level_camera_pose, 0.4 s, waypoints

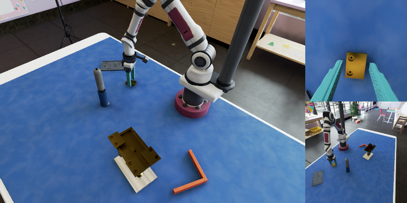R -102 701 819, -1 100 0, -27 0 -96, 50. Camera 724, 2 73 69, 100 -2 0
R474675455499600500473500404050

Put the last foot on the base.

R474678455499600501473500404050
